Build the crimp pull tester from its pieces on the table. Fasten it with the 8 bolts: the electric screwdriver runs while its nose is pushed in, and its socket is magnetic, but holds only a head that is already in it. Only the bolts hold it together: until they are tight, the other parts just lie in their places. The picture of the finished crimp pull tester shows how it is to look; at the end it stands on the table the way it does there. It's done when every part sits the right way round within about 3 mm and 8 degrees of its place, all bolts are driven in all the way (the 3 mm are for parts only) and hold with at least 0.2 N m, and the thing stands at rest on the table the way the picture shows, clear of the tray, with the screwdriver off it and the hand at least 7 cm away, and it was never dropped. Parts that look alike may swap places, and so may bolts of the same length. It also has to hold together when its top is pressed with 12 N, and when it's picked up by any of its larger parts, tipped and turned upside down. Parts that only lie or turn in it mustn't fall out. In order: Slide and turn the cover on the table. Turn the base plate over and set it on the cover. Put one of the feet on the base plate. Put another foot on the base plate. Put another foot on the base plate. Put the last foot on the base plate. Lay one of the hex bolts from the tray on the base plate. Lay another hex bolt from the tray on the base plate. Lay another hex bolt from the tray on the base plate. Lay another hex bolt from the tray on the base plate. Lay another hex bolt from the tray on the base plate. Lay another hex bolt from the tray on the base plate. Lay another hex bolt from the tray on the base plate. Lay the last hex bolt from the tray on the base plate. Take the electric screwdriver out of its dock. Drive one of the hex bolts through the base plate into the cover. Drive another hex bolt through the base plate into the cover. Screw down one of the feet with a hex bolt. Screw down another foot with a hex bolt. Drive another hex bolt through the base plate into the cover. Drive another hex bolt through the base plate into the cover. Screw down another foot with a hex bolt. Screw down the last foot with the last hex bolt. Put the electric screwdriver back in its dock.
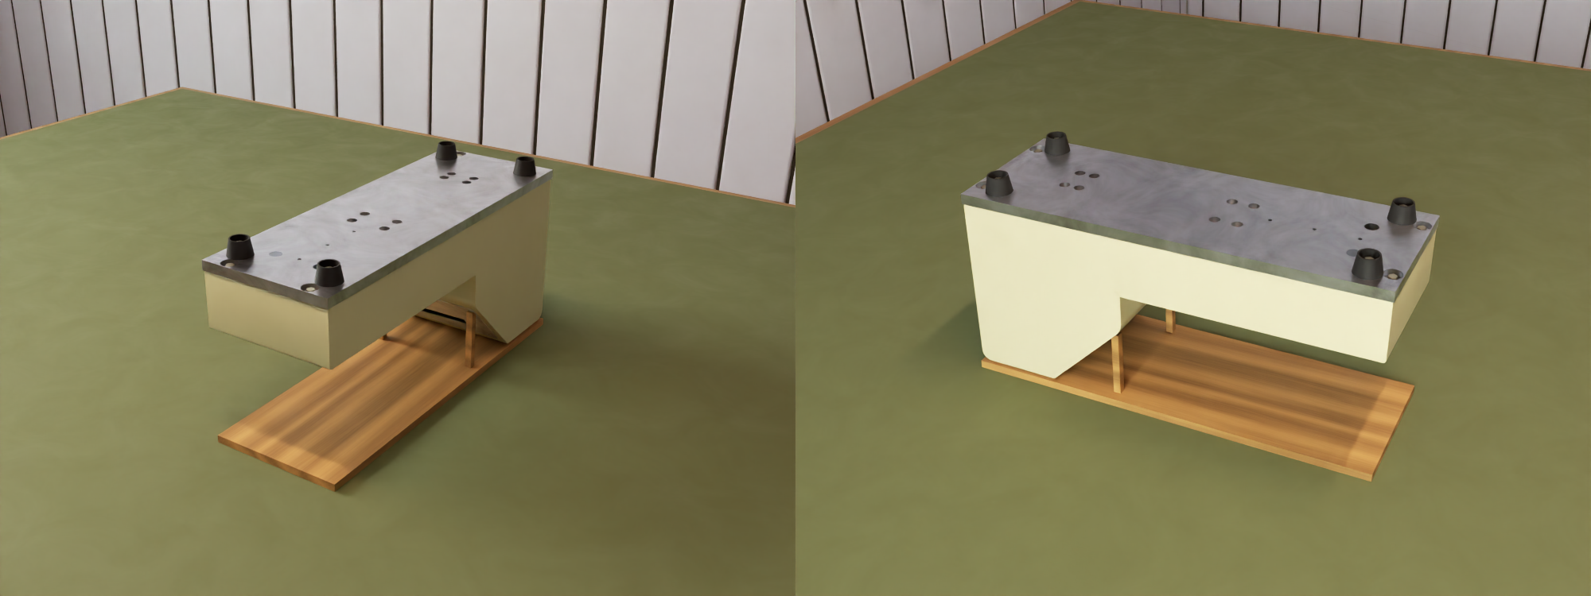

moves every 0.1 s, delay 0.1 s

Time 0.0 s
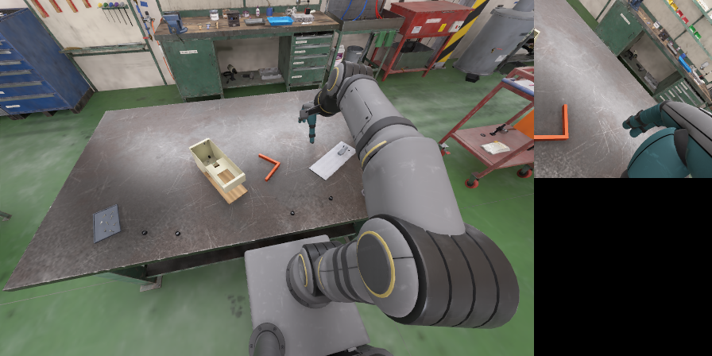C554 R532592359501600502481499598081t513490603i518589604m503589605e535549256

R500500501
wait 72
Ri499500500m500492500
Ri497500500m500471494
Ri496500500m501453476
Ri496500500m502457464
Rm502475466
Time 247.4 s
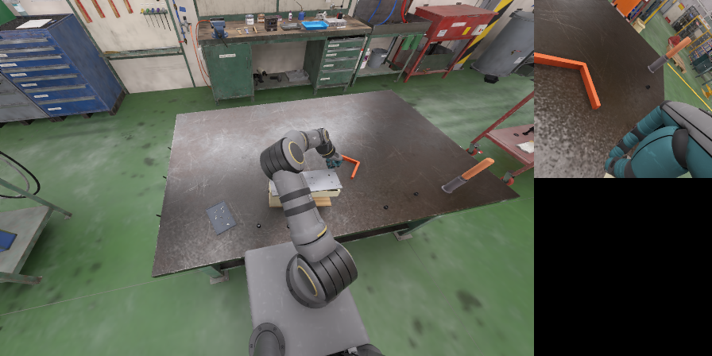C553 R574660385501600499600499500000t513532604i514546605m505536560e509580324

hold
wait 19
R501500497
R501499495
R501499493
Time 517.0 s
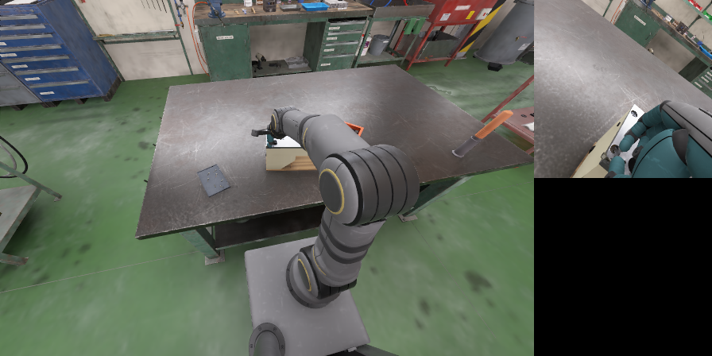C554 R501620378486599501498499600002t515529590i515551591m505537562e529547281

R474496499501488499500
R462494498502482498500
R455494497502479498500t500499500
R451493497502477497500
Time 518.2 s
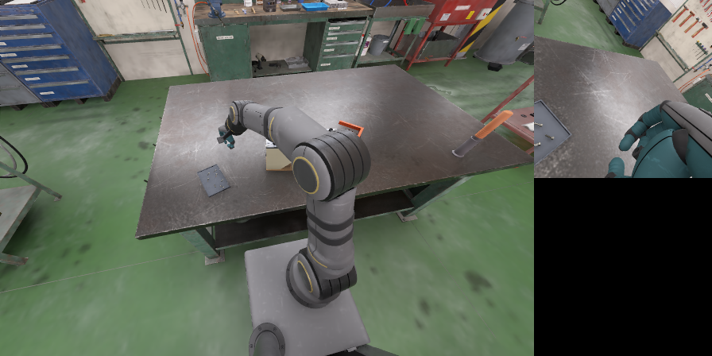C554 R461620375495600500436497577004t515528590i515551591m505537562e522551293

R454542496501479498500
R461552496502482498500
R467557497502484499500i500501500
R472559498502486499500
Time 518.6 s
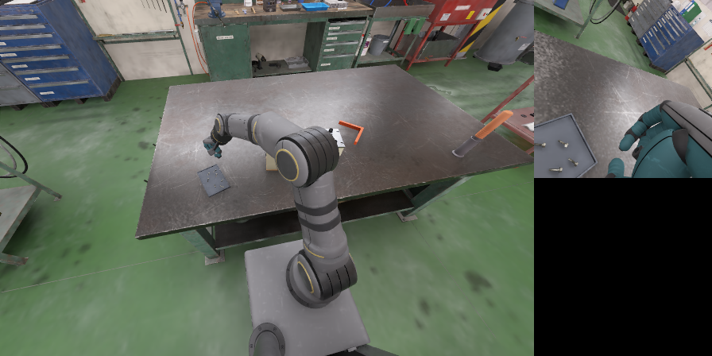C554 R446634374498600500420498560005t515527590i515551591m505537562e516558303

R476557499501488499500
R480548500501491499500
R485536500501493500500
R492520500
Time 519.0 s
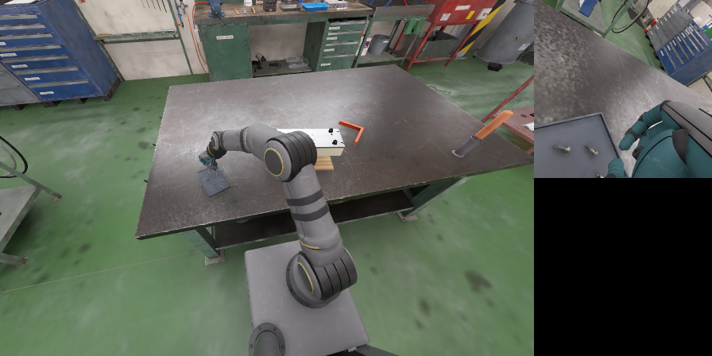C554 R437653374500600501412499548005t515527590i515552592m505537562e510570314

R497509500
hold
hold
hold
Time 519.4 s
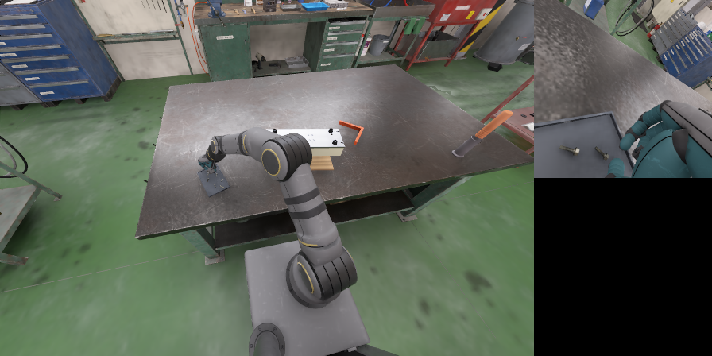C554 R436655374499600501412498547005t515527590i515552592m505537562e509571315

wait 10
R500501498
R499504494
R497507492
R497509492
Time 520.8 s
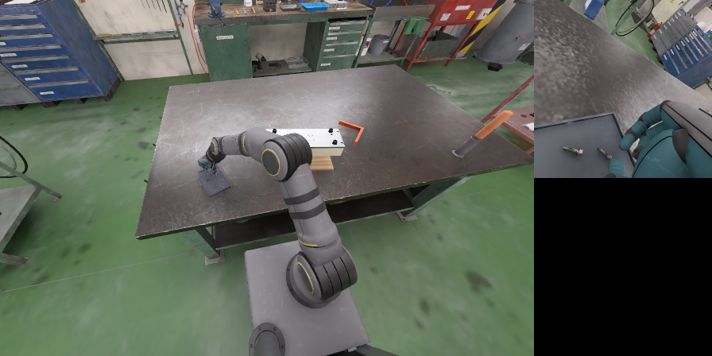C554 R436656372499600501412498547005t515527590i515552592m505537562e509571315

R498508495
hold
hold
hold
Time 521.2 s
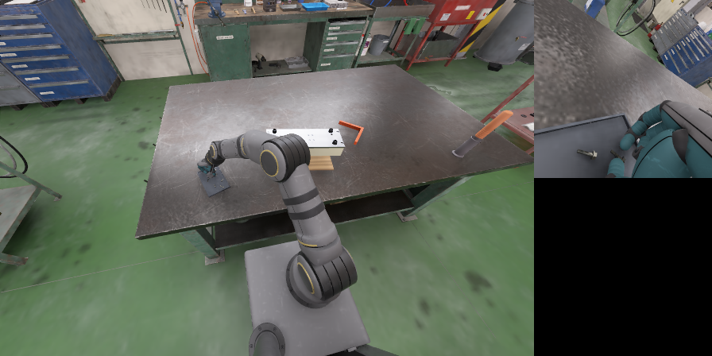C554 R435658371499600501412498547005t515527590i515552592m505537562e509571315

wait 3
R500500500
R500501500
hold
R501501500
R501501500
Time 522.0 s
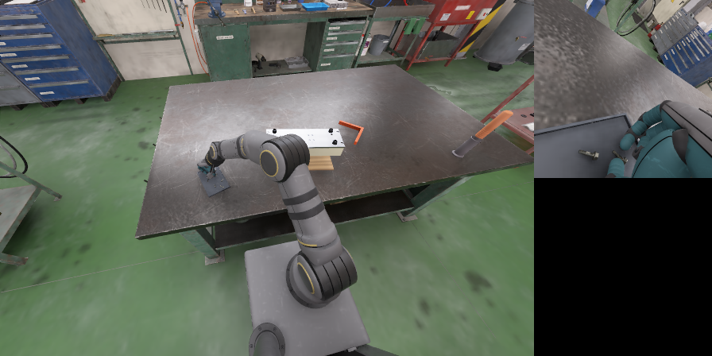C554 R435659371499600502412498547005t515527590i515552592m505537562e508572315

R502502500
R501502500
R501499500
Ri499500501
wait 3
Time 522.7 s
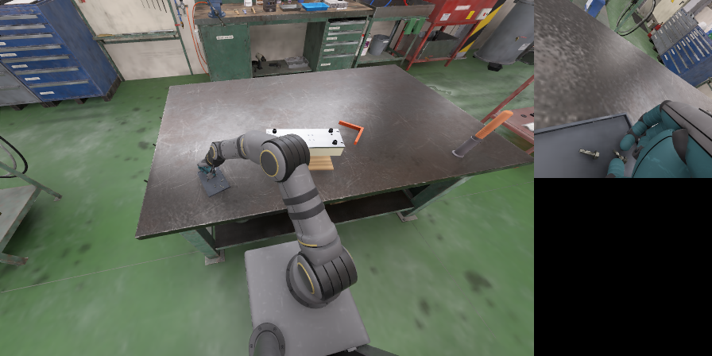C554 R435659371499600501412498547005t515527590i515552592m505537562e508572315

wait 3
Ri500499500
Rt500505500i501495500
hold
R501500500i501495500
Rt500503500i500495500
Rt500502500i500495500
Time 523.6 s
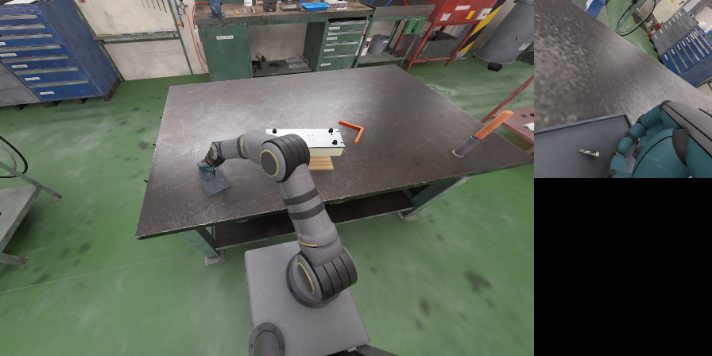C554 R435659371499600501412498547000t515531590i516546592m505537562e509572315

Rt500503500
Rt500503500
Rt500500499i500499499
R501501501t501502498i501496498m500500499
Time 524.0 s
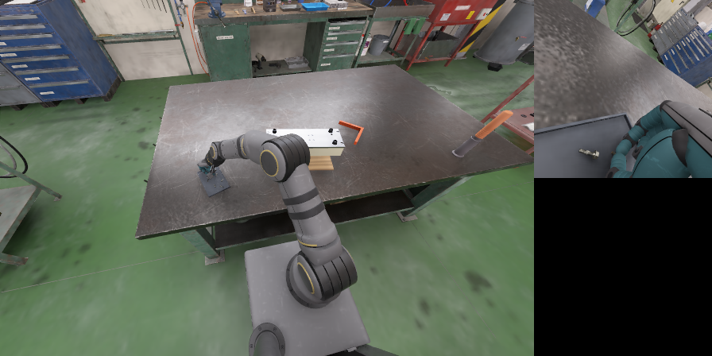C554 R435659371499600502412498547000t515533591i516544592m505537562e509572315

Rm500500497
R501500501t500503499i501496498
R501500500m500500497
Rt500504498m500500497
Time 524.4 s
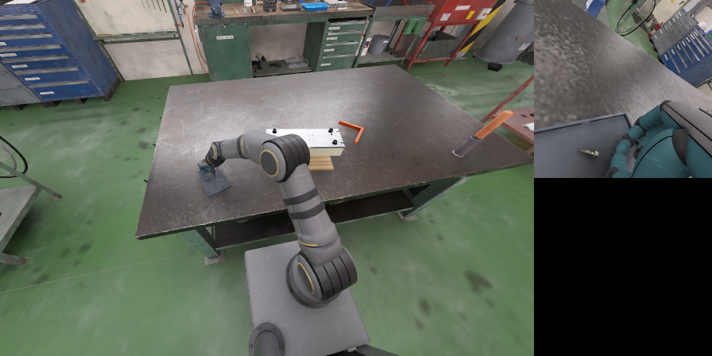C554 R435659371499600501412498547000t515532590i516543591m505537560e509572315

Rt500505498i500496498
Ri500495497m500500497
Rt501506497
Rm500500498
Rm500500498
R500499500m500500498
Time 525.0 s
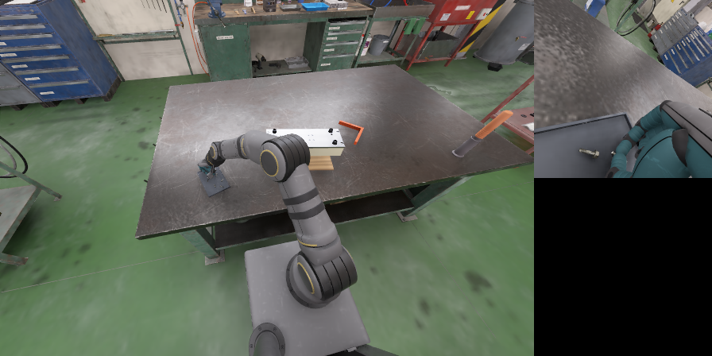C554 R435659371499600501412498547000t515533590i516543591m505537555e509572315

R501492500m500501498
R501486501
R501485501
hold
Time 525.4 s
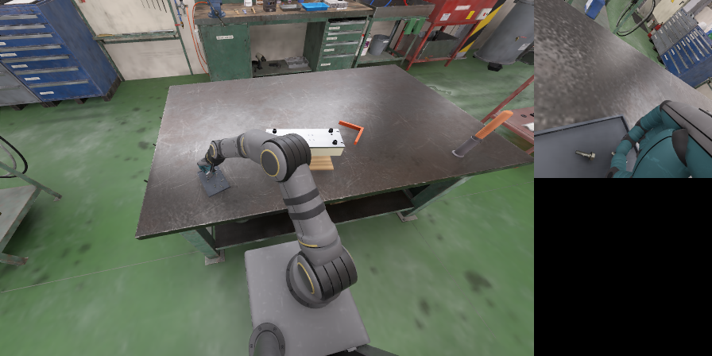C554 R436656371499600501412498547000t515533590i516543592m505538553e509571315

hold
hold
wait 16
R502498501
R506490504499501500500
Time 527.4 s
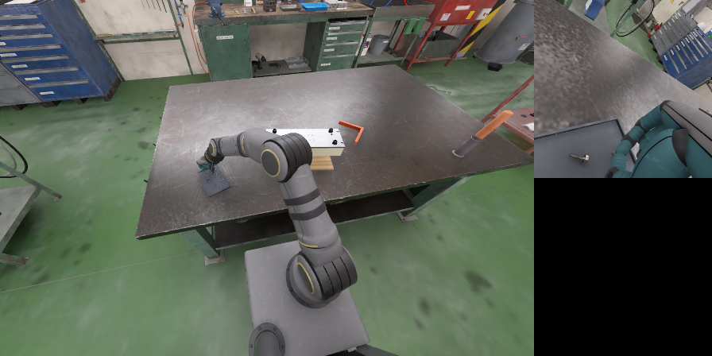C554 R436655371499600501412498547000t515533590i516543592m505538553e509570314

R512480508499502500500
R522469516499505501500
R533463522498508501500
R540460527498510502500
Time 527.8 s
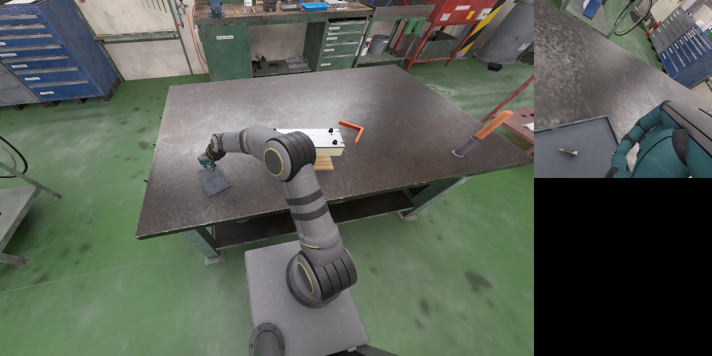C554 R439650373499600501413499549000t515533590i516543592m505538553e511568313

R544460529498511502500
R546461529498511502500
R548463529498511502500i501494496
R549465528497512502500
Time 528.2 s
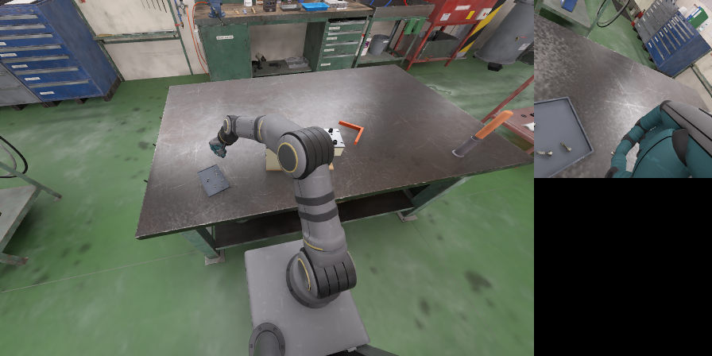C554 R452637382497600499419498558000t515533590i516543592m505538553e518563311

R551466528498512502500
R552468526498512502500
R554469525498512502500
R555472521498512502500
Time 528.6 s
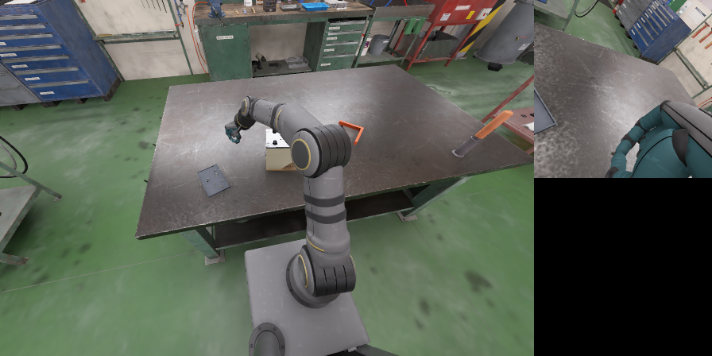C554 R468626391494600497427498569000t515533590i516543591m505538553e524560309

R556474518498512502500
R557477516499512502500
R559479515499512502500
R560481513499512501500
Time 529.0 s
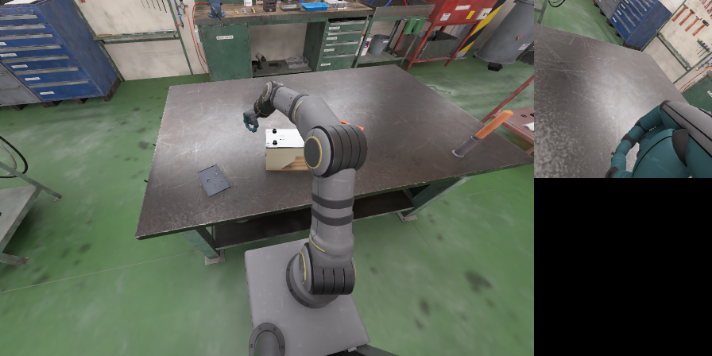C554 R485618397491600496438498578000t515533590i516543591m505538553e530558307

R561482509499512501500
R563485506499512501500
R565486505499513502500t500505497
R566488503499513502500
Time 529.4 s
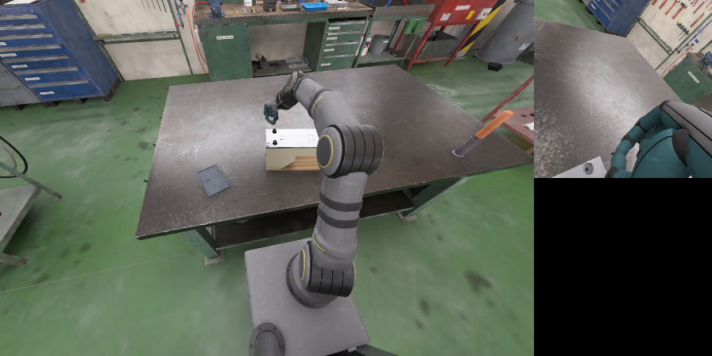C554 R505612401489599497449497586000t515533590i516543591m505538553e535557305

R567490501499513501500
R566493498499513501500
R566495495499513501500
R565498492499514501500
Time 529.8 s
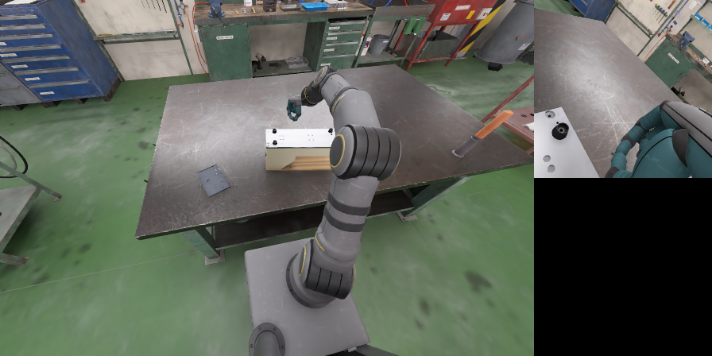C554 R526608401487599497462497592000t515532590i516543591m505538553e540556303

R565500489499514500500
R563503486499514500500
R563507483500513500500
R562514481499513500500
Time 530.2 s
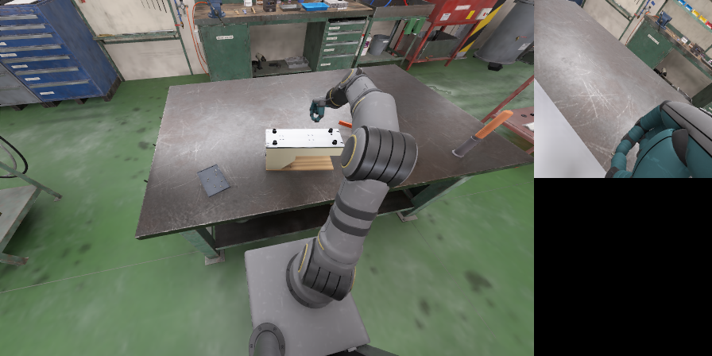C554 R547608398485599499477498597000t515533590i516543591m505538553e544555299

R560518480499513500500
R554521480499512500500
R546522482499510500500
R532523487500507500500
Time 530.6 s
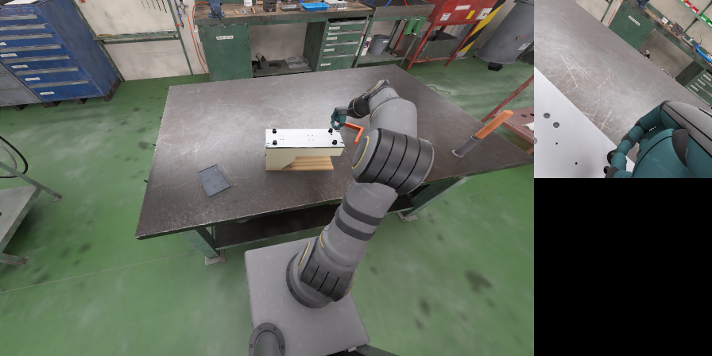C554 R567613392485599500491498600000t515533590i516543591m505538553e547554297

R518523493
R507517497e507502499
hold
R500504500
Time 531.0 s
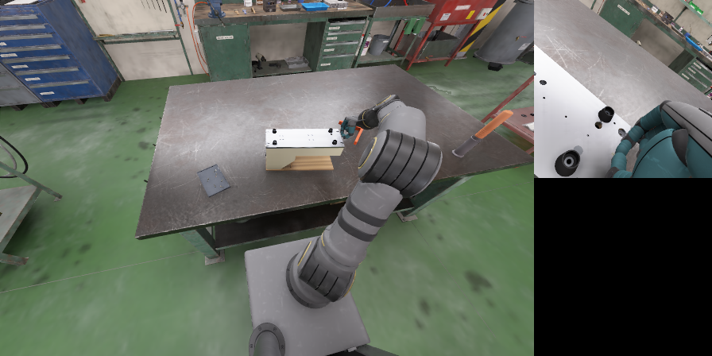C554 R575620389485599501498498600000t515533590i516543591m505538553e550555296

hold
hold
hold
hold
hold
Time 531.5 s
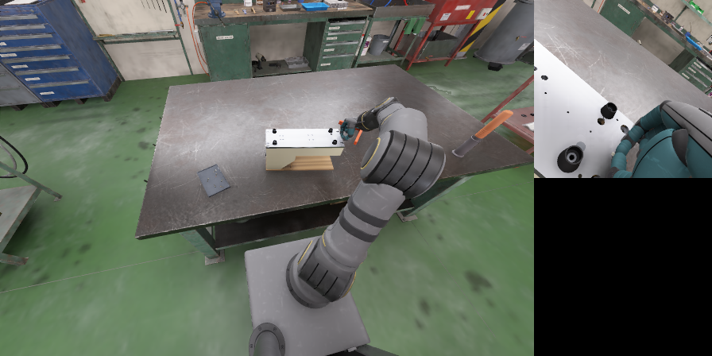C554 R575621388485599501497498600000t515533590i516543591m505538553e551555296

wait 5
R500500500
R500501499
R500502498
R500503497
R500503498
R500503499
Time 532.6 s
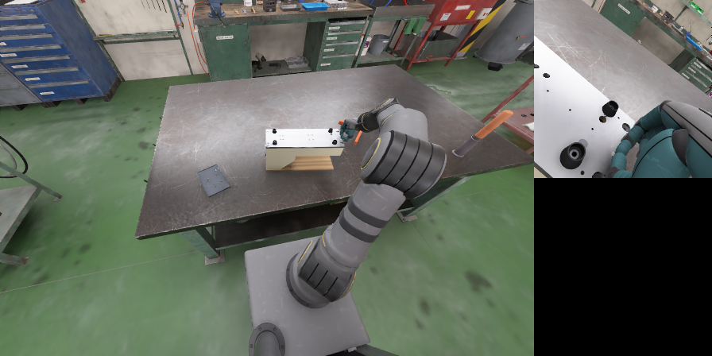C554 R575622388485599501497498600000t515533590i516543591m505538553e551554296

R500503500
hold
R500502500
R500502500
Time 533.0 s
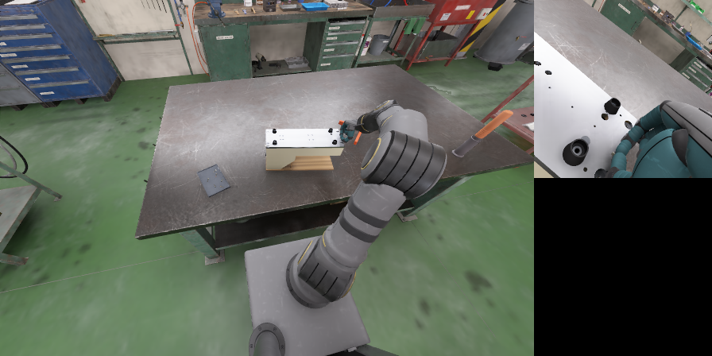C554 R575623388485599501497498600000t515533590i516543591m505538553e551555296

R500502500
R500503500
hold
R500503500
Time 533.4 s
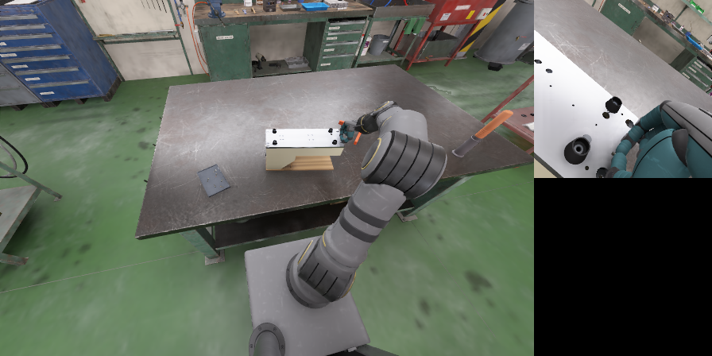C554 R575623387485599501498498600000t515533590i516543591m505538553e551555296

R500500500
hold
hold
hold
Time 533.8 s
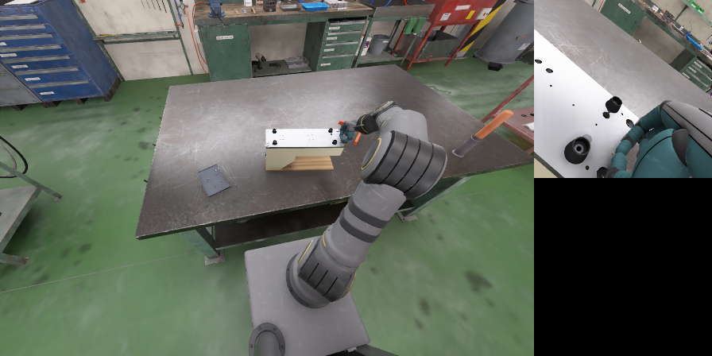C554 R575623387485599501498498600000t515532590i516543591m505538553e551555296

Rt501505498
hold
R500500501t501504499i501496498
Rt500503499i501497498
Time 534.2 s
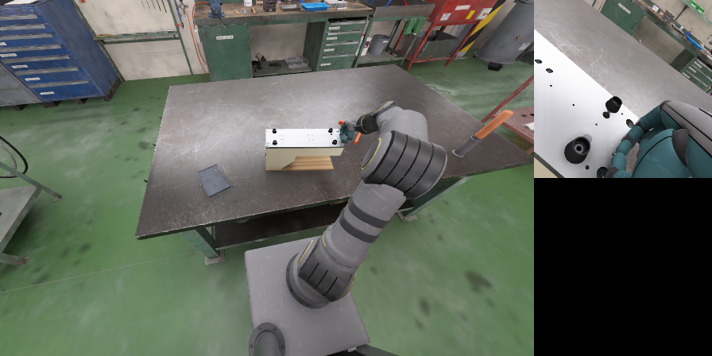C554 R575623387485599501497498600000t515532590i516543591m505538553e551555296

R500501501t500502499m500500501
Rt500501500
Ri500498499m500499502
R498501500m500499503
